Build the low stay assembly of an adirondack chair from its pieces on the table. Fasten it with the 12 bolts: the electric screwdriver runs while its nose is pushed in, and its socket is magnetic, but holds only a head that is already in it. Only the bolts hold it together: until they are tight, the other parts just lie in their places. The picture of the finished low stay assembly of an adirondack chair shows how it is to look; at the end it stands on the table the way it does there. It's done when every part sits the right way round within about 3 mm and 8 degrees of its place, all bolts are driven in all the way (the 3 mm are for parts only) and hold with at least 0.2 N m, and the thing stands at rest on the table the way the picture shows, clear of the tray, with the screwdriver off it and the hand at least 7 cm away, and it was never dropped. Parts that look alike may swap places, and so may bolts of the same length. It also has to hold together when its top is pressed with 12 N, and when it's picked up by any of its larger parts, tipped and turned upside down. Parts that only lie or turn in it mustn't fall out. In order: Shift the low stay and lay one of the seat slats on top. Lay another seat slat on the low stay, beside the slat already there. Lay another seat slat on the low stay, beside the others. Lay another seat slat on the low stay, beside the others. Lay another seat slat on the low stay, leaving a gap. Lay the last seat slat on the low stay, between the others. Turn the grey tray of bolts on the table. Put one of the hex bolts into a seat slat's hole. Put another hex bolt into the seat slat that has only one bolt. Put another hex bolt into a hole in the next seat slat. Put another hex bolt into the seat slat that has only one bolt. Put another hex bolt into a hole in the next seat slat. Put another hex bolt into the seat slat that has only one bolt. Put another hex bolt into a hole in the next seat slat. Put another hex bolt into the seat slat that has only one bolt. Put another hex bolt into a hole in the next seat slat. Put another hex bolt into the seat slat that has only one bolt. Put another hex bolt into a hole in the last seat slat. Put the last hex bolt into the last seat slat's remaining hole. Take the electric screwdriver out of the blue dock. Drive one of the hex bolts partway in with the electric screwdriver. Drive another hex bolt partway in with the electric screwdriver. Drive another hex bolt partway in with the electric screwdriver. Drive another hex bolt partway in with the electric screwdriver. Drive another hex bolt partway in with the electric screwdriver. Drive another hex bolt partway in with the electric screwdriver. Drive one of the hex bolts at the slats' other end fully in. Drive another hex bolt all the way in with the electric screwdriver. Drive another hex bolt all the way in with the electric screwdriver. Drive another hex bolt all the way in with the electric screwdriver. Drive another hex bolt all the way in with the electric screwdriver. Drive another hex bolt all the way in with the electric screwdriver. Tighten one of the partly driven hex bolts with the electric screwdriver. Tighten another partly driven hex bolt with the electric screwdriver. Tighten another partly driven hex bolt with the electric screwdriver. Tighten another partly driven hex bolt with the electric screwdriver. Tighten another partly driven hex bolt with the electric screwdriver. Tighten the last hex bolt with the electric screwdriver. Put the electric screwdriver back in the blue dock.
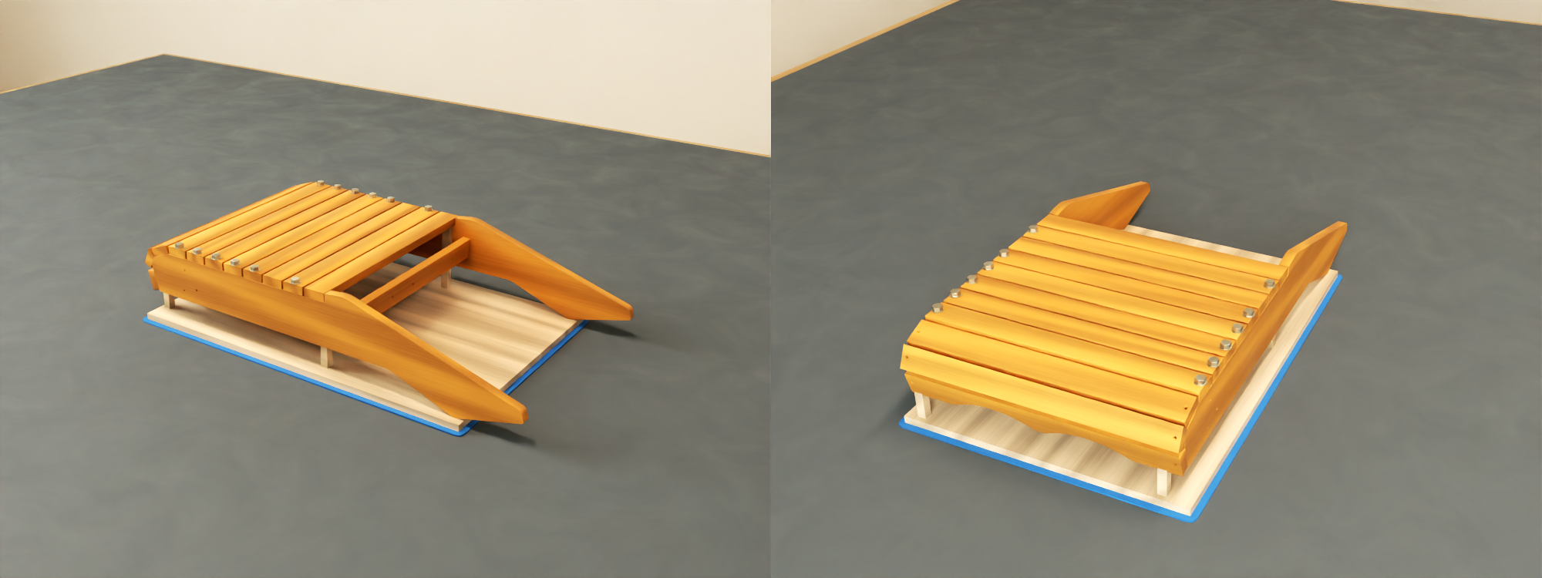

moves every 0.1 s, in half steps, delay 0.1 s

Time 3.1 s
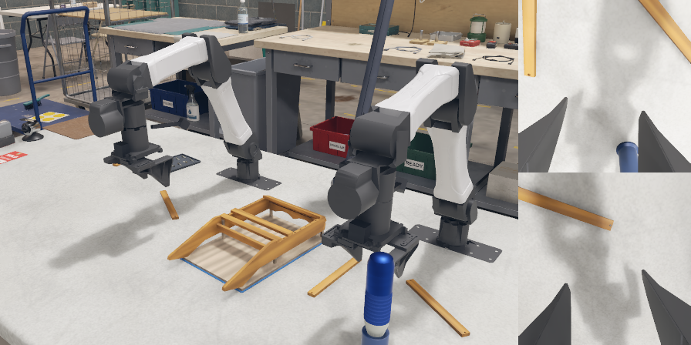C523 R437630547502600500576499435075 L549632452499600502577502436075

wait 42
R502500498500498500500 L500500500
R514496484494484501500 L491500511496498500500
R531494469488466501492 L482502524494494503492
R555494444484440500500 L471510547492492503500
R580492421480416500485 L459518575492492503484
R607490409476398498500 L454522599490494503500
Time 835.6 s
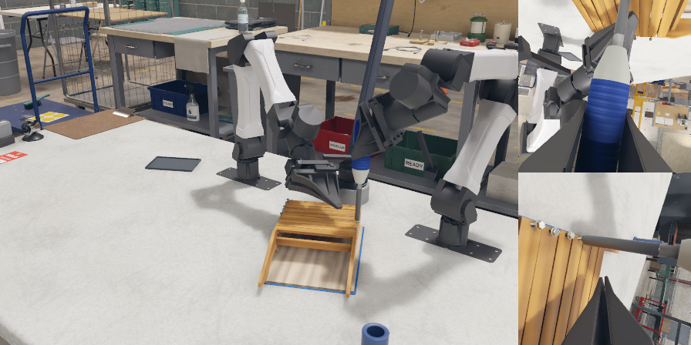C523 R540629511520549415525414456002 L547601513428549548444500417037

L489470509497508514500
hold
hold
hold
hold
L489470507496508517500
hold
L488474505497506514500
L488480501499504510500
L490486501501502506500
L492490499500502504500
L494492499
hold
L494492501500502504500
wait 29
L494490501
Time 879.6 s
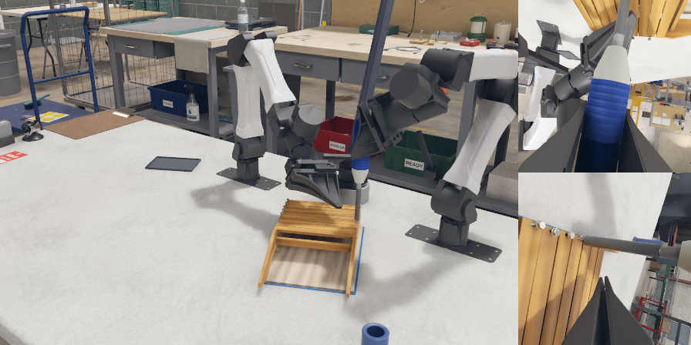C523 R540629511520549415525414456002 L547600512426548547446501416037

L487440509491508531500
L493450507492506525500
L497456506492504521500
L499460508
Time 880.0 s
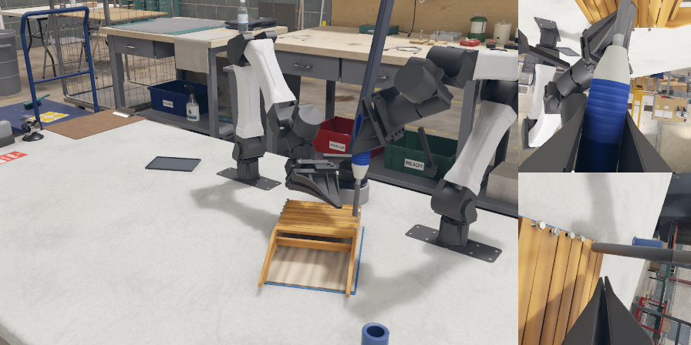C523 R540629511520549415525414456002 L547599512424546546446496416037

L499462508494504517500
L497464508
R497498510 L496466517494510521500
R498500518502504500500 L493464527492518525500
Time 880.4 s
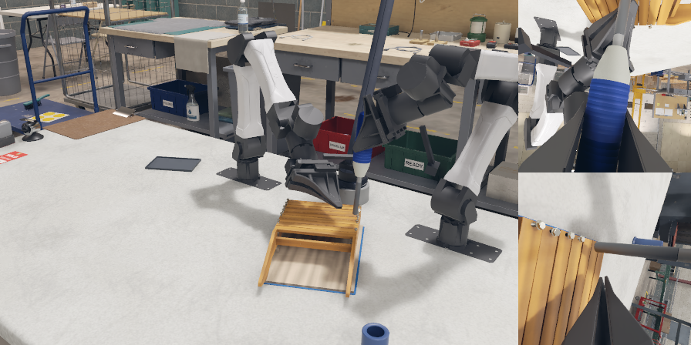C523 R540629511520549415525414456002 L548598513424546546446495416037

R499502526 L493462533491522527500
R499502532 L494462537491524529500
R501502532504502500500 L494464537493524527500
R501502526 L495468535494520525500
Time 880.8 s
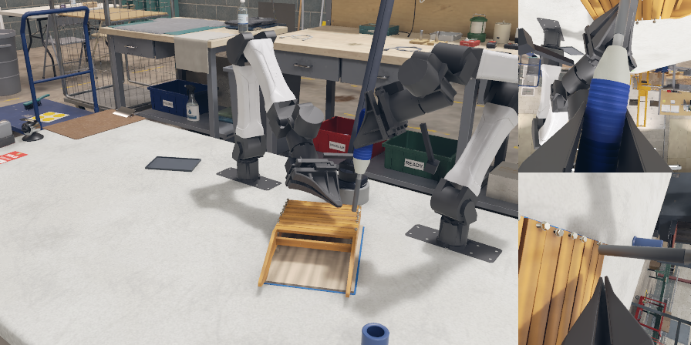C523 R541629513520549415525414456002 L549596516425545548442490419037

L497478528498516518500
R497502514 L498492520503510508500
L497502512506504499500
L497510508509502493500
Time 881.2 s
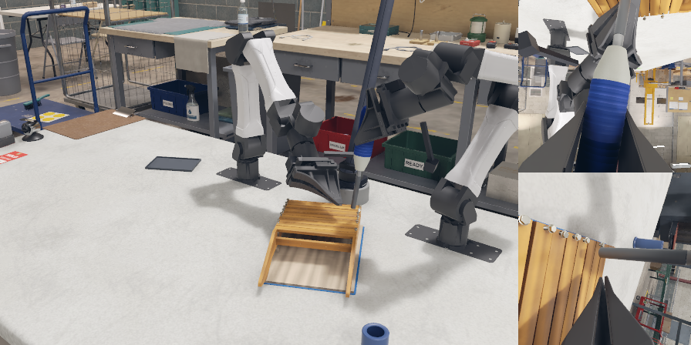C523 R541629514520549415525414456002 L549596518425544550440488421037

L499514508509500491500
L499514508509500491500
L499510506
L499502506504502498500
